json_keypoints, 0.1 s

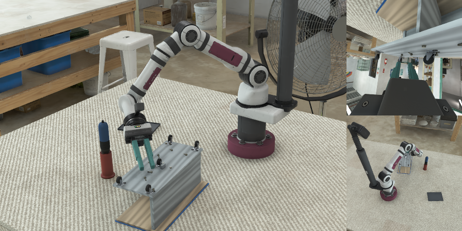R 524 -42 161, 54 72 -43, -80 59 -1, 20. Camera 1475 824 887, -71 -57 -41, -61 79 -3
{"arm": {"points": [458.7, -129.1, 212.9, 539.9, -54.2, 161.7, 507.6, -30.4, 161.1]}}

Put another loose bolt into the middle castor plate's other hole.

{"arm": {"points": [459.6, -134.6, 204.4, 543.4, -60.3, 156.9, 511.9, -35.5, 156.8]}}
